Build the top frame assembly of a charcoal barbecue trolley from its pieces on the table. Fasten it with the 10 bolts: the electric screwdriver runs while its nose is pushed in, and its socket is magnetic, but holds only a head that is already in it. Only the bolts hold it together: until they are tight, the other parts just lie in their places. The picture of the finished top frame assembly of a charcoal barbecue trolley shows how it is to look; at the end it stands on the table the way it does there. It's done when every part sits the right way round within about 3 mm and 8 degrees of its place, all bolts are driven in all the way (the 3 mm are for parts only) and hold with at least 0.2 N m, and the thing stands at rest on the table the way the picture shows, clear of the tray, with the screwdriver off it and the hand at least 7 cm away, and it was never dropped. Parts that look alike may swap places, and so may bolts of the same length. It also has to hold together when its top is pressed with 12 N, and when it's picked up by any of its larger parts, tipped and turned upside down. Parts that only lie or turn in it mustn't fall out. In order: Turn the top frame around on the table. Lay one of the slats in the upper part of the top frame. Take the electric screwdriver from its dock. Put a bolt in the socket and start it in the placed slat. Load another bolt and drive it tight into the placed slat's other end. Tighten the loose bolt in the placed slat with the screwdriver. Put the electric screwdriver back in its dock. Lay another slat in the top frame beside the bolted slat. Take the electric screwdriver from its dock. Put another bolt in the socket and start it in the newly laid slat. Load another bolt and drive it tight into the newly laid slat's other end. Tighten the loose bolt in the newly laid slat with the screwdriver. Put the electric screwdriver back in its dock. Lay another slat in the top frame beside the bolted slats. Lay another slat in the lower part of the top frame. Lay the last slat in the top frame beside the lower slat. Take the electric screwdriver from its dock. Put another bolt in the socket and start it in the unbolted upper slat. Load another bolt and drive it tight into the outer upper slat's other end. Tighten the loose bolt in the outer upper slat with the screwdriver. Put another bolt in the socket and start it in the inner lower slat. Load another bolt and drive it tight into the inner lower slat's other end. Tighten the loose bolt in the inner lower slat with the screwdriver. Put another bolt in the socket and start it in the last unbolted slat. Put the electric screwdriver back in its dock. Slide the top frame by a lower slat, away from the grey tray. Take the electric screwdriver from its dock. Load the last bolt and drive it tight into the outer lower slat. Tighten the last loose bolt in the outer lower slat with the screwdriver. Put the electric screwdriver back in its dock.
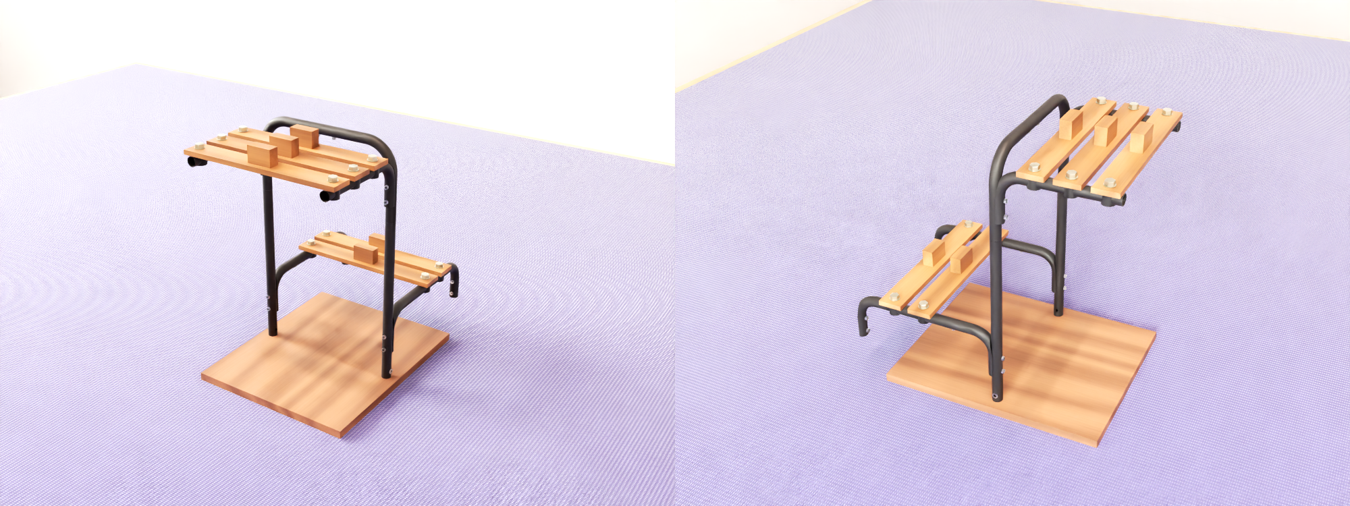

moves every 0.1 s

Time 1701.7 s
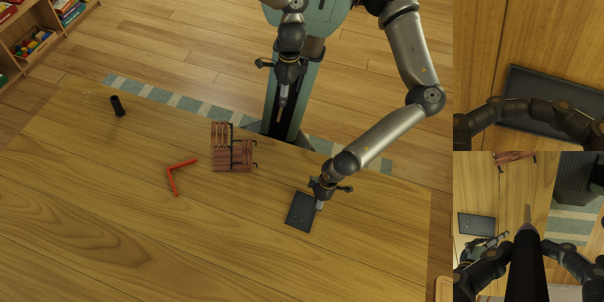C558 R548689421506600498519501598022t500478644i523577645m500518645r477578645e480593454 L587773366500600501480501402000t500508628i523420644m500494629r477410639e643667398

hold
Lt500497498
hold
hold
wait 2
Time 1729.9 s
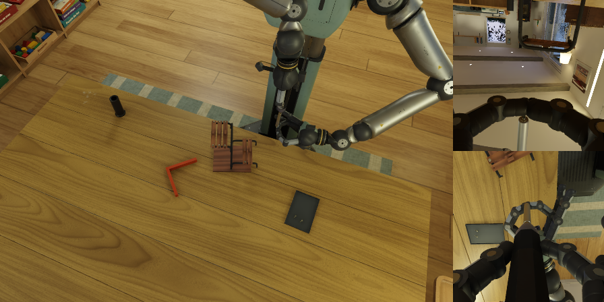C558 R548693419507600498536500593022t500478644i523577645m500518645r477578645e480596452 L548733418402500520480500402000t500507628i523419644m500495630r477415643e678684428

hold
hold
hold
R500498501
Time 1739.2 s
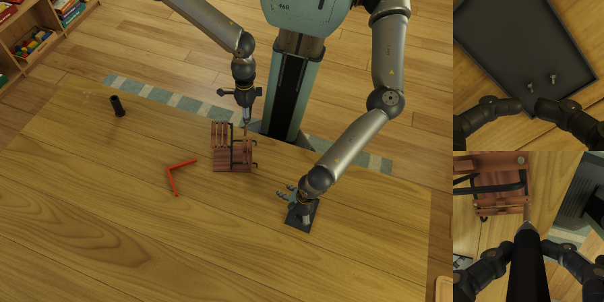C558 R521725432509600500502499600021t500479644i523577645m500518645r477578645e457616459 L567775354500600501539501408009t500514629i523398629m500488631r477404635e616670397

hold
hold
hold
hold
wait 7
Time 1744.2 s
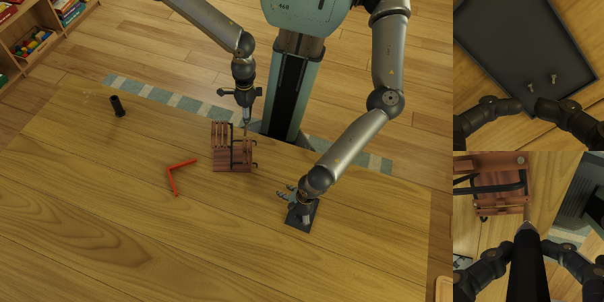C558 R521725432509600500502499600021t500479644i523577645m500518645r477578645e457616459 L566775354500600501539501408009t500514629i523398629m500488631r477404635e616670397

R500502502
R499504502
R499506502
R499506502
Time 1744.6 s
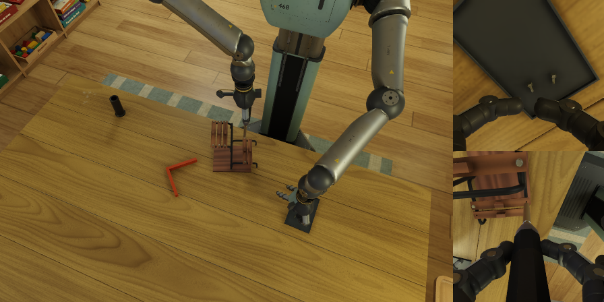C558 R520728432509600501502499600021t500479644i523577645m500518645r477578645e457618459 L567775354500600501539501408009t500514629i523398629m500488631r477404635e616670397

R500504501
R500501501
hold
hold
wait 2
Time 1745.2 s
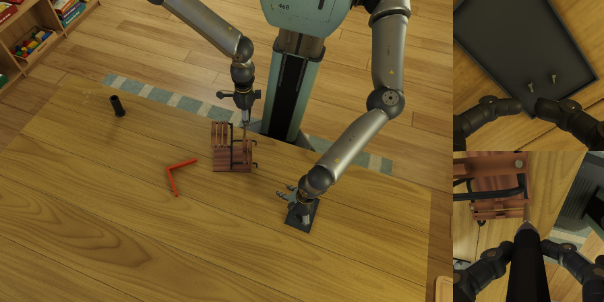C558 R520729432509600500502499600021t500479644i523577645m500518645r477578645e457619459 L566775354500600501539501408009t500514629i523398629m500488631r477404635e616670397

hold
hold
hold
hold
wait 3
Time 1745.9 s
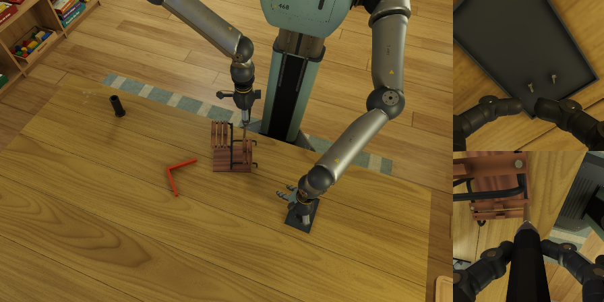C558 R520729432509600500502499600021t500479644i523577645m500518645r477578645e457619459 L566775354500600501539501408009t500514629i523398629m500488631r477404635e616670397

hold
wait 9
R501499501
R501500501
hold
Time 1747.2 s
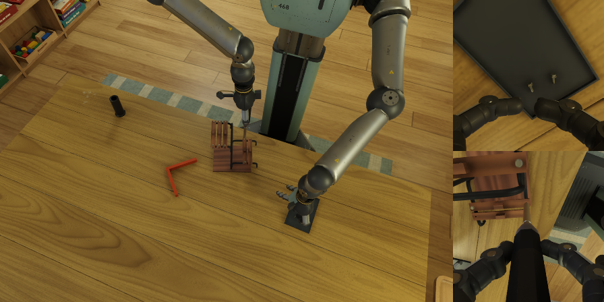C558 R520729432509600500502500600021t500479644i523577645m500518645r477578645e457619459 L566775354500600501539501408009t500514629i523398629m500488631r477404635e616670397

R500500501t500520492
R500500501
R501500501
R501500501
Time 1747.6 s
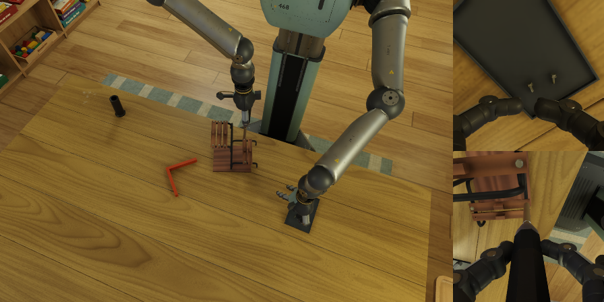C558 R520730432509600500502499600021t500479644i523577645m500518645r477578645e457619458 L566775354500600501539501408009t500514629i523398629m500488631r477404635e616670397

R501500501
R501500501
R501500502
R500500502
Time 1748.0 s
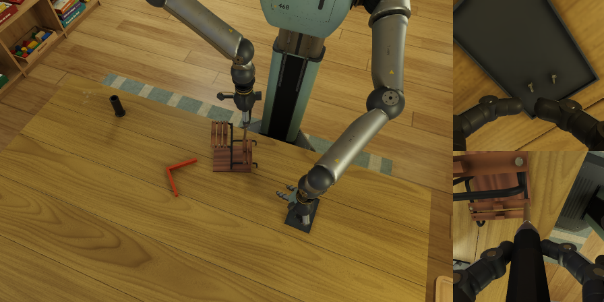C558 R521731432509600500502499600021t500479644i523577645m500518645r477578645e457620458 L566775354500600501539501408009t500514629i523398629m500488631r477404635e616670397

R500500501
hold
hold
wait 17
R499499501
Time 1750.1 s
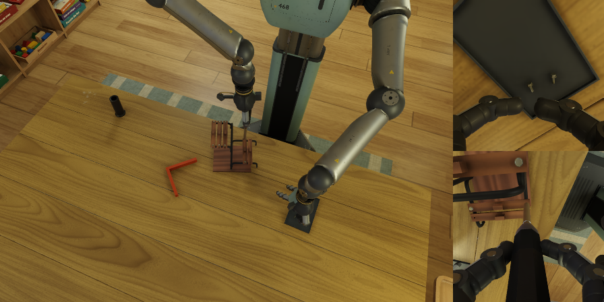C558 R521731432509600500502499600021t500479644i523577645m500518645r477578645e457620458 L566775354500600501539501408009t500514629i523398629m500488631r477404635e616670397

hold
R500500500
R500500501
R500501501
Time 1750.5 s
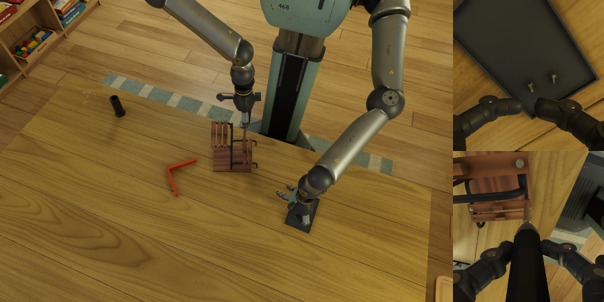C558 R520732432509600500502499600021t500479644i523577645m500518645r477578645e457621458 L566775354500600501539501408009t500514629i523398629m500488631r477404635e616670397

hold
hold
hold
hold
hold
hold
L500498501
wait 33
R501498501
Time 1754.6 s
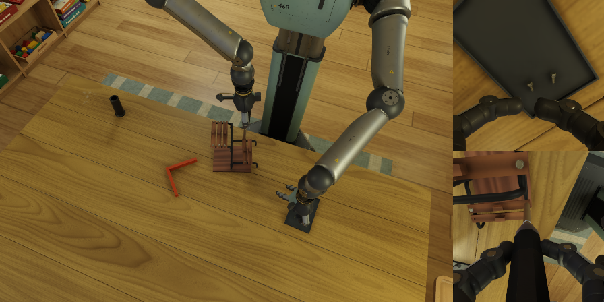C558 R520732432509600500502499600021t500479644i523577645m500518645r477578645e457621458 L566775354500600501539501408009t500514629i523398629m500488631r477404635e616670397

R501496501
hold
R502498501
R502500501
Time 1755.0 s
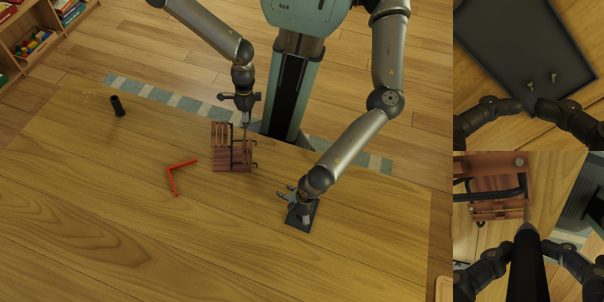C558 R521732432509600500502499600021t500479644i523577645m500518645r477578645e457620458 L566775354500600501539501408009t500514629i523398629m500488631r477404635e616670397

R501501501
hold
hold
hold
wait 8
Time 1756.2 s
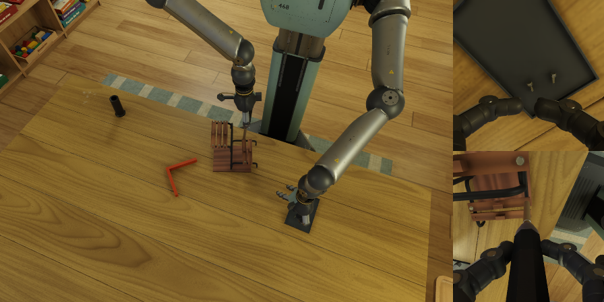C558 R521732431509600500502500600021t500479644i523577645m500518645r477578645e457621458 L566775354500600501539501408009t500514629i523398629m500488631r477404635e616670397

hold
hold
hold
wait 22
R500499501
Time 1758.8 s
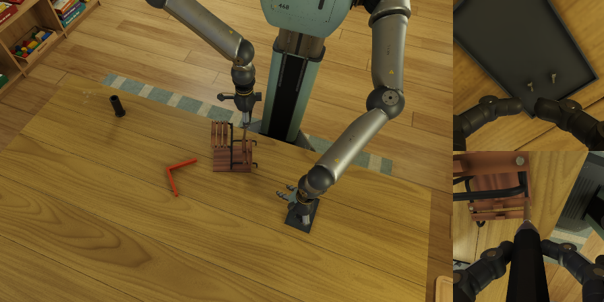C558 R521731431509600500502500600021t500479644i523577645m500518645r477578645e457621458 L566775354500600501539501408009t500514629i523398629m500488631r477404635e616670397

R500497501
R502497501
R503497502
R503499502
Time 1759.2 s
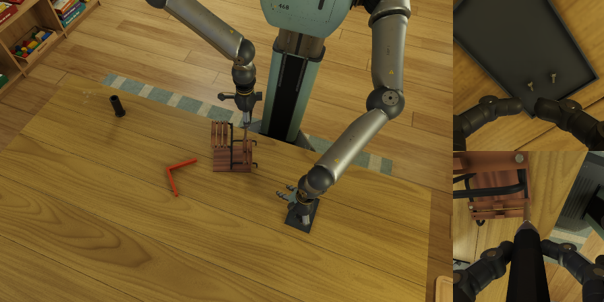C558 R521731432509600500502499600021t500479644i523577645m500518645r477578645e458620458 L566775354500600501539501408009t500514629i523398629m500488631r477404635e616670397

R501501501
R500501501
R500500501
hold
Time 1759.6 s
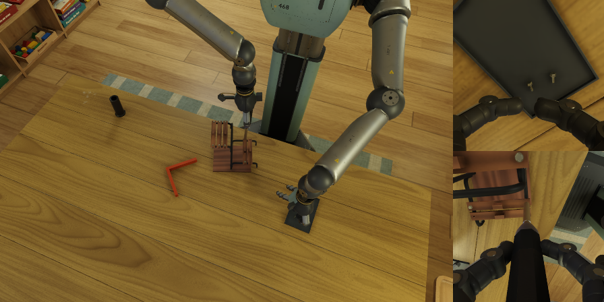C558 R522732432509600500502499600021t500479644i523577645m500518645r477578645e458621457 L566775354500600501539501408009t500514629i523398629m500488631r477404635e616670397

hold
hold
hold
hold
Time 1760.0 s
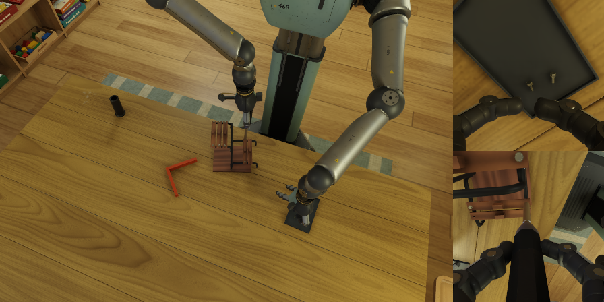C558 R522732432509600500502499600021t500479644i523577645m500518645r477578645e458621457 L566775354500600501539501408009t500514629i523398629m500488631r477404635e616670397

hold
hold
hold
hold
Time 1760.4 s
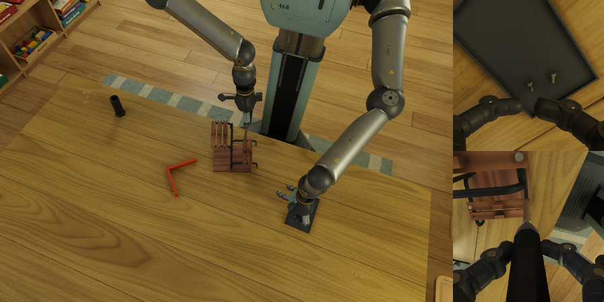C558 R522732432509600500502499600021t500479644i523577645m500518645r477578645e458621457 L566775354500600501539501408009t500514629i523398629m500488631r477404635e616670397

hold
hold
R501499501e503498498
R501500501
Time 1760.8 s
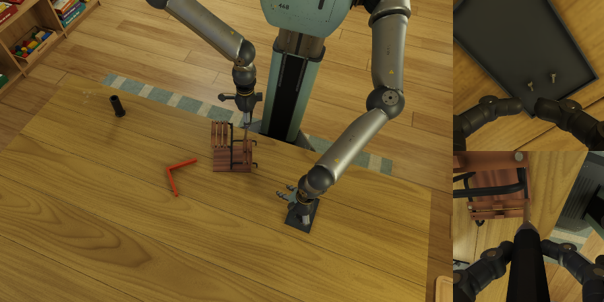C558 R522732432509600500502499600021t500479644i523577645m500518645r477578645e458620457 L566775354500600501539501408009t500514629i523398629m500488631r477404635e616670397

hold
R500500502
hold
hold
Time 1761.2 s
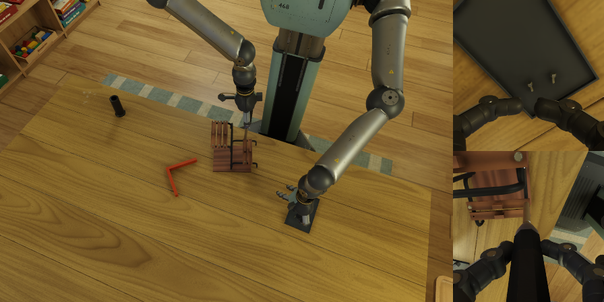C558 R522732432509600500502500600021t500479644i523577645m500518645r477578645e458620457 L566775354500600501539501408009t500514629i523398629m500488631r477404635e616670397

hold
hold
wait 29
R500499501
R500497500
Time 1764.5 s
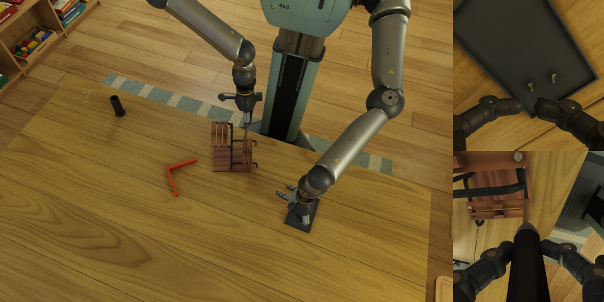C558 R522732432509600500502500600021t500479644i523577645m500518645r477578645e458620457 L566775354500600501539501408009t500514629i523398629m500488631r477404635e616670397

R499496500
hold
R499499501
R499501502
